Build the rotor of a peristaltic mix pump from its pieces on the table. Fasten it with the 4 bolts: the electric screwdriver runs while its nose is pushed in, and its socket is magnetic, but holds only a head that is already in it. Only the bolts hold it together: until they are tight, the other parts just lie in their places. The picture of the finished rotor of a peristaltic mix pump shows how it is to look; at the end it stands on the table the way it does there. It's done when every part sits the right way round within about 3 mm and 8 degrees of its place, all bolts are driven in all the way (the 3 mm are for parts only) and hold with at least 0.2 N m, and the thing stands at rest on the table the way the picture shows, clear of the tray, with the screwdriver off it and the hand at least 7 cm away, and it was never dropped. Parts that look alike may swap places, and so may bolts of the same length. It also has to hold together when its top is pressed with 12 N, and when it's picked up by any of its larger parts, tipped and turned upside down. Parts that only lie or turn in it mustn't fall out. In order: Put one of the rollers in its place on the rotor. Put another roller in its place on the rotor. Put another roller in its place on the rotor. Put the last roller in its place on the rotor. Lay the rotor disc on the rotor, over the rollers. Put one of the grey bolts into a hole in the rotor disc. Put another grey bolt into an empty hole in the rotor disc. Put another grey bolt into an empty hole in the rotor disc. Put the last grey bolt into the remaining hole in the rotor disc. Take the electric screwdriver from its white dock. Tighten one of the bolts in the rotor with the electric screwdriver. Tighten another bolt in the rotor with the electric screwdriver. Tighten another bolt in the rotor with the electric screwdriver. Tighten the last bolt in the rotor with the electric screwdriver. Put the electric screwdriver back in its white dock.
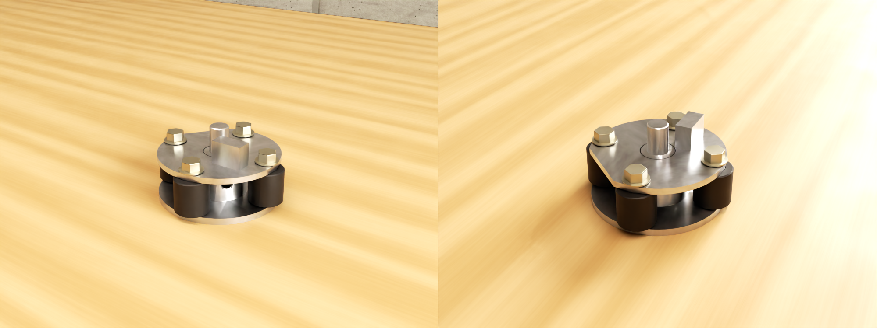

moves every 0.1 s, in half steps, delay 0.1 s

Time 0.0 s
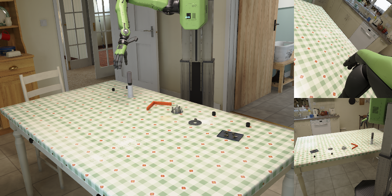C519 R452605739500600500467500406096t515488623i521606624m504606625r487607622e456496803

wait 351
Ri499500500m500492500r500498500
Ri497500500m500470494r500475500
Ri495500500m501448474r501445484
Ri495500500m502450454r502442458
Rm502472458r503464447
Rr501491466
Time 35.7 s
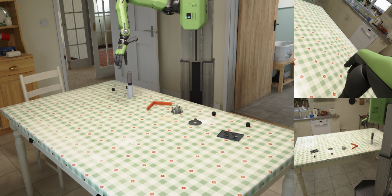C519 R452605739500600500467500406073t515488623i516605624m505547588r489544591e456496803

Rr501499486
Rr500500496
hold
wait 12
R499500501t500504501i500491502
R490502510497506500500t500512502i500483502
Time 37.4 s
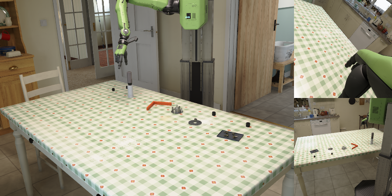C519 R452605739500600500467500406071t515488623i515605624m506544575r490541567e456496803

R479504522492512500500t500511501i500484501
R467508538486518500500t500512500i500489500
R457512548482524502500t500510500i500496500
R455516548480528503500t500503500i500496500r500500499
R454518545482528505500t500517500i501481498m500500497r500500497
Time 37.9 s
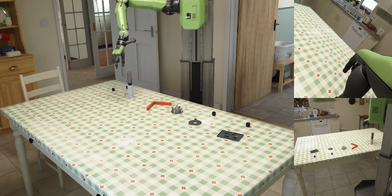C519 R444607747498599489452489413044t515505625i515586626m506544575r490541567e454510826

R457522539483528506500t501532496i503466493
R461526535485530505500t503538492i504467491m500500497r500500497
R464532532485532505500t500489500i499518502m500500502r500500502
R464536526487532505500m500500502
R472544521489532503500m500500502
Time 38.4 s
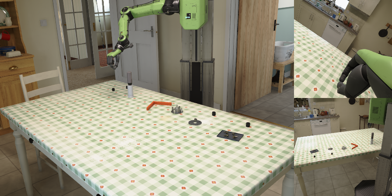C519 R433613756490597477433476430001t517535621i518557621m506544572r490540564e460531845

R476552513493534502500m500500501
R480556506497536500500t500497500
R482556499500534497500
R480554492504534496500
R477554489507534493500
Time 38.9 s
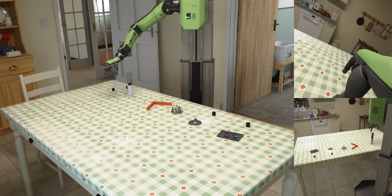C519 R426628759482596477413474458039t515509624i515584625m506544574r490541566e479568846

R478552488510532490500
R480550489511530488500
R484548490514528486500
R490546490512526484500
R494544492514524483500
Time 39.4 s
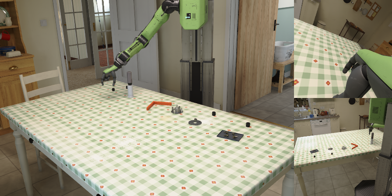C519 R422642757488599490403486481039t515509624i515584625m506544574r490541566e486581831

R497542494514522483500
R501532496510516487500
R501518499505510491500
R500506500504506496500
R501502501
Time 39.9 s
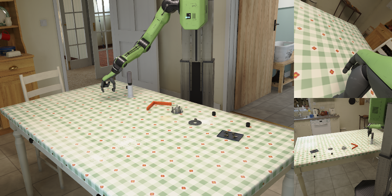C519 R422652755500600501400500497039t515509624i515584625m506544574r490541566e488585815

R501500501500500500500
hold
hold
hold
R499500504 B494500494
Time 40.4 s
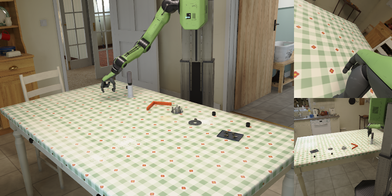C519 R422652755501600502400501498039t515509624i515584625m506544574r490541566e488585814

R493502519500504503500 B481500481
R487502546500510503500 B465501465
R485500568500512506500 B454502452
R488500571500512506500 B449503447
R494500544502508504500 B452502452
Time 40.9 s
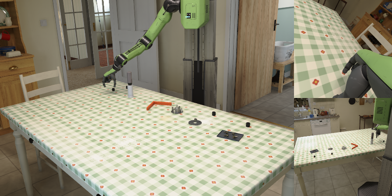C519 R420653799499600503401498516039t515509624i515584625m506544574r490541566e493583841

R499500504501502501500 B461501463
R502498463500494497500 B476501477
R504496440498490496500
R503496433498488496500
R503498442498490496500
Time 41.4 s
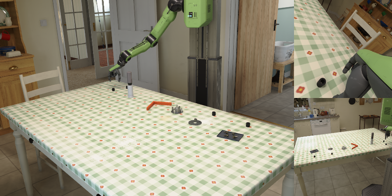C519 R426652825499600502403499523039t515509624i515584625m506544574r490541566e503584867

R503498467500494497500
R505496491
hold
hold
R498502496500500500500
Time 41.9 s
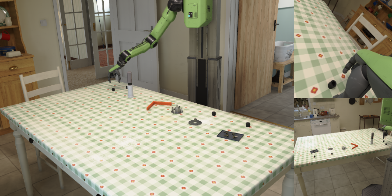C519 R427652818501600501402501519039t515509624i515584625m506544574r490541566e503585862

hold
hold
hold
hold
hold
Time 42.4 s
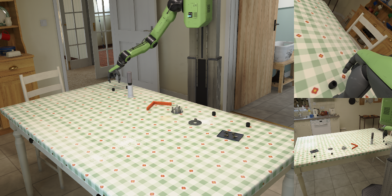C519 R427652818501600501402501519039t515509624i515584625m506544574r490541566e503585861

hold
hold
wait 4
R500500500t500503500i500497500
R496512502500496500500t500505500i500495500
R489526503499492501500t500505500i500495500
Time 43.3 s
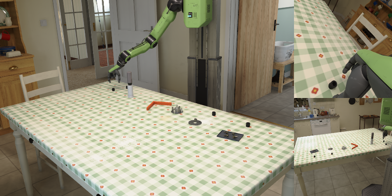C519 R426652818501600501402501519037t515511624i515582625m506544574r490541566e503585862

R485538505497488503500t500504500i500495500
R482542505497486503500t500503500i500495500
R487540505499486501500t500503500
R496534502500488500500t500504500
R501528501500490500500t500506499i500493499m500500499r500500499
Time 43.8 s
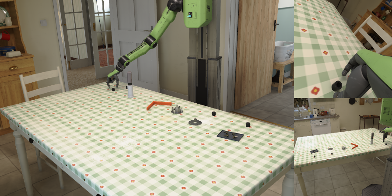C519 R423663819500600500400500507028t515517624i515575625m506544574r490541566e502585857

R501524501499490501500t501515497i501484497m500500497r500500497
R500516500t500501500i500501500m500500501r500499500
R500506500500498500500t499496501m500500501r500500501
Rt499493501m500500502r500500502
hold
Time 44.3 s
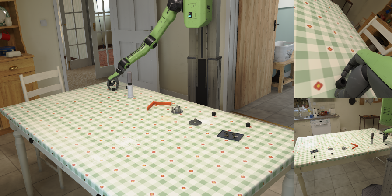C519 R423668819500600500400500502023t515520624i515574625m506543574r490540566e502585854

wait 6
R499500501
R497500503
R499500501500502500500
hold
hold
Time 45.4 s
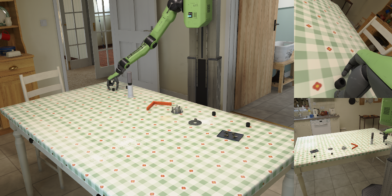C519 R422668819500600500400500502024t515520624i515574625m506543574r490540566e502585854

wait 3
Rt500505500i499496500
hold
Ri500496500
Rt500503500i500495500
Rt500503500
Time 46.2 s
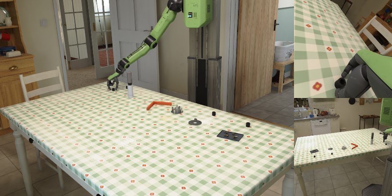C519 R423668819500600500400500503017t515525624i515569625m506543574r490540566e502585854

Rt500503500i500495500
Rt500503500i500495500
Rt500503500i500495500
Rt500503500i500495500
Rt500504500i501495500
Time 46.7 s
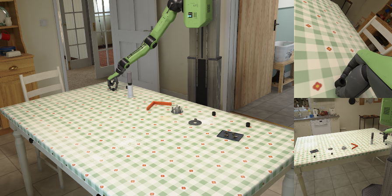C519 R423668819500600500400500503010t515528624i515563626m506543574r490540566e502585854

Rt500502500i500496499
Rt501507498i502492497m500500498r500500498
Rt501513496i502487495m500500497r500500497
Rt501514496m500500497r500500497
Rt502515496i502487496m500500497r500500497
Rm500500497r500500497
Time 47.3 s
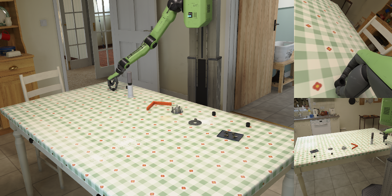C519 R423668819500600500400500503007t515529624i516560625m507544572r490540563e502585854

Rm500500497r500500497
Rt501514496m500500497r500500497
Rm500500497r500501497
Rm500500497r500501497
Rm500500497
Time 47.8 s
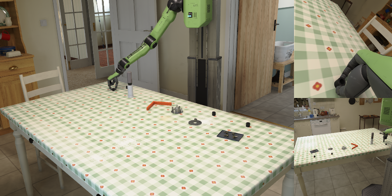C519 R423668819500600500400500503007t515530624i516561625m507544567r490541559e502585854

Rm500500497r500501498
Rt502514496m500501498
Rm500501498r500502499
hold
hold
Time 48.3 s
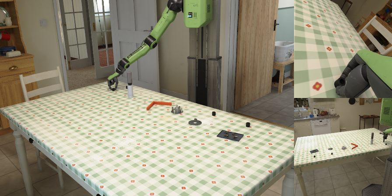C519 R423668819500600500400500503008t515530624i516561625m507545563r490543556e502585854

hold
hold
hold
hold
hold
hold
hold
hold
hold
hold
hold
hold
Rt502514496
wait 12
Rt502514496
hold
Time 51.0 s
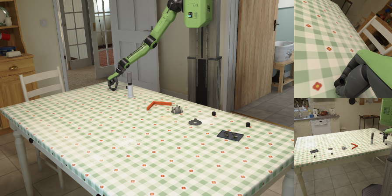C519 R423668819500600500400500503008t516530624i516561625m507545562r490544555e502585854

hold
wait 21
R500494500500502500500
R501480499500506500500
R504466496500510500500
R510456493500508500500
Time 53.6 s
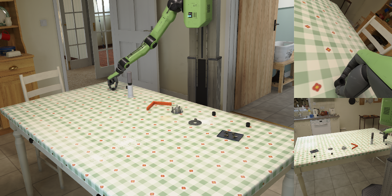C519 R423665819500600500400500506008t516530624i516561625m507545562r490544555e503585857

R522456485501498501500
R545464476502482504500
R564476470502472504500
R577486468500466503500
R585496468499464501500
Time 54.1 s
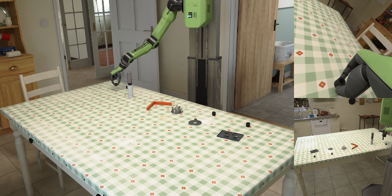C519 R431656814497600501400497496008t516530624i516561625m507545562r490544555e507587866

R593502472499464501500
R600504476497464500500
R604504480496466499500
R606504485496468499500
R606504487494470497500
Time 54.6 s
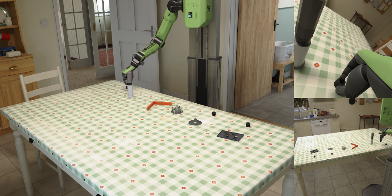C519 R459655808496600498408496461008t516530624i516561625m507545562r490544555e523590881

R604504486494472497500
R606504482493472499500
R603502471490472499500
R592502452490474502500
R576500434489476503500
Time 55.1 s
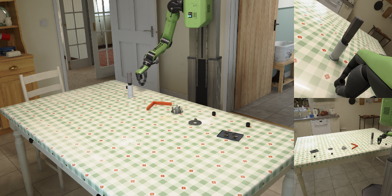C519 R486655802498600490421492439008t516530624i516561625m507545562r490544555e540593885

R554498417487480507500t501514496
R530496404488482510500
R506494401489484512500
R485492406490486513500
R464490413492490514500
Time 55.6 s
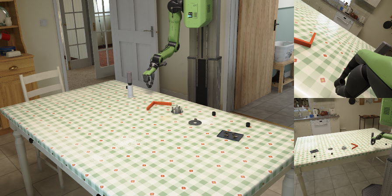C519 R494654781493598480434481428008t516530624i516561625m507545562r490544555e549598871

R457490429493492513500
R463492451496496510500
R477496475497498506500
R490498490
hold
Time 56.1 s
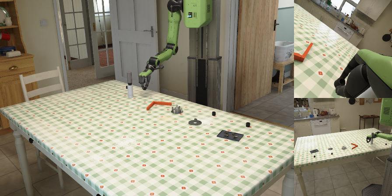C519 R485652764484596475441471425008t516530624i516561625m507545562r490544555e544600857

hold
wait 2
B500500502
R504498496500498500500 B502500509
R514498483501496501500 B504500522
R522500466501494501500 B507500535
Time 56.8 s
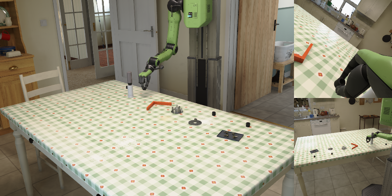C519 R486652763484595474442470424008t516530624i516561625m507545562r490544555e543600856

R530502457501492501500 B509500547
R534500458501492501500 B510500556
R533500468501492501500 B511501563
R532500475500494500500 B513501570
R528500479500494500500 B513501572
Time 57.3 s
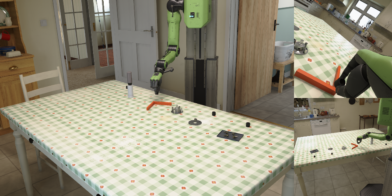C519 R514652727491596472467470410008t516530624i516561625m507545562r490544555e547601828

R518500487 B513501572
B512501569
R500498503 B511501564
R489500509500502500500 B509501556
R478500512499504499500 B507501546
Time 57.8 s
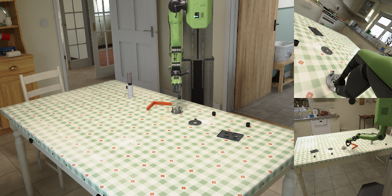C519 R544652703499596471491471405007t516530624i516561625m507545562r490544555e550601812

R468500514499506499500 B505501535
R458500515499508499500 B503500522
R451498517499508499500
R451498520500508497500
R462498517501506499500
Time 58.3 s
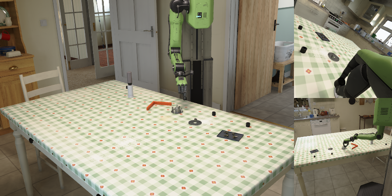C519 R548652699501595470495470405007t516530624i516561625m507545562r490544555e545601808

R479500508500504500500
R490500502
R494500500
hold
R497500503
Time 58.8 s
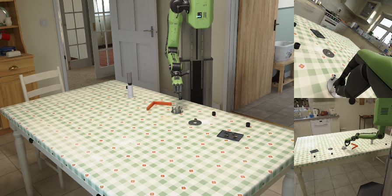C519 R543652701500595470492470405007t516530624i516561625m507545562r490544555e541600810

hold
hold
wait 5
R500500500
R490498493501502501500
R476496485503502503500
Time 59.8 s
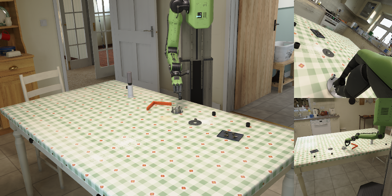C519 R543652701500595470492470405007t516530624i516561625m507545562r490544555e541600811

R460498476507504504500
R448504470509508505500
R453508474509508505500
R464508483507506504500
R479504491
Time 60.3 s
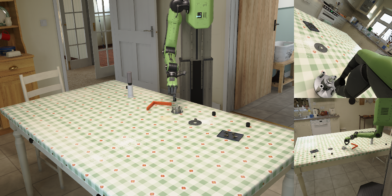C519 R531653695495597477488476404007t516530624i516561625m507545562r490544555e535599801

R490500496501502501500
hold
hold
hold
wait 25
R501506501
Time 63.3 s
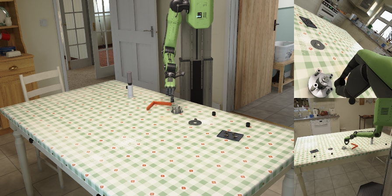C519 R529653694494597478487477403007t516530624i516561625m507545562r490544555e534599800

R503520500500498500500
R503528497
R501528499
R500520500
hold
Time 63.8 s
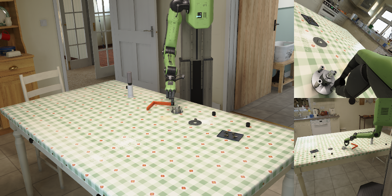C519 R530659694495597478488477403007t516530624i516561625m507545562r490544555e535599799

hold
R503500500
hold
R500500500
hold
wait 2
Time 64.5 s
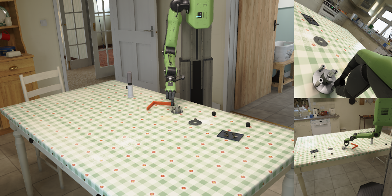C519 R530659694495597478488477403007t516530624i516561625m507545562r490544555e535599799

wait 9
R500504500
R499508499
R497508497
R498506496
R498504496
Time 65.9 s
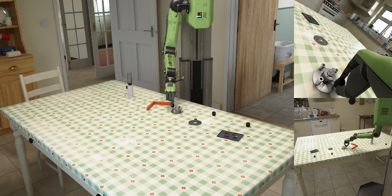C519 R529661694495597478488477403007t516530624i516561625m507545562r490544555e535599798

R500504494
R498502496503502500500i502487496
R498500496508504497500
R500502494514506497500
R501502496516506498500
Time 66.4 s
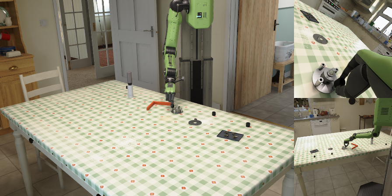C519 R529662692495599484485483403007t516530624i516561626m507545562r490544555e536598794

R500502497514506497500
R498502496514506497500
R500502497514506497500
R500502497513504498500
R499502499508502500500
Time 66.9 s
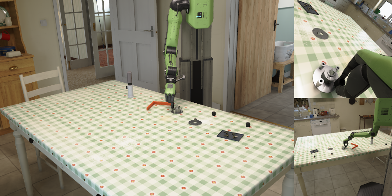C519 R529662692497600495480495402007t516530624i516561626m507545562r490544555e536597790

hold
R500500500
hold
hold
hold
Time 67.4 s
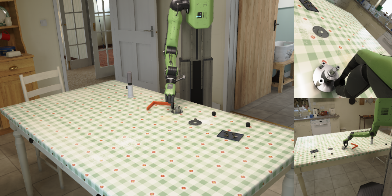C519 R529663692497600498480497402007t516530624i516561626m507545562r490544555e536597788

hold
hold
Rt502514496
hold
R501502501500496503500
R501504501499494504500
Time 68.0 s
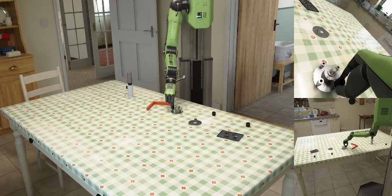C519 R529663692496600498481497402007t516531624i516561626m507545562r490544555e537597788

R503508500499494504500
R503512500500496503500
R500516500
R500516500500498500500
R501510501
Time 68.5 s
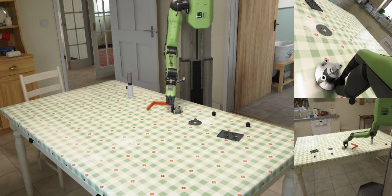C519 R529666692495600497484497401007t516531624i516561626m507545562r490544555e537597787

hold
hold
Rt501513496
hold
R500500500
hold
